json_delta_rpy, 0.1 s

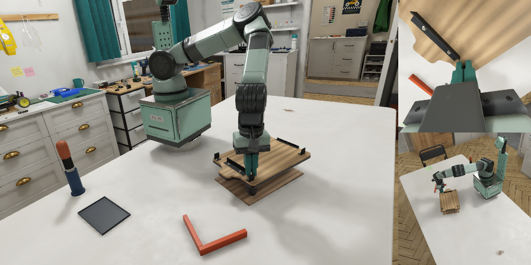R 455 -204 108, 0 0 -100, 77 64 0, 6. Camera 717 -763 517, -57 71 -41, 80 59 -8

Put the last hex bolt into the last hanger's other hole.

{"arm": {"position": {"x": 0.3, "y": -0.3, "z": -1.2}, "grip": 0.00}}
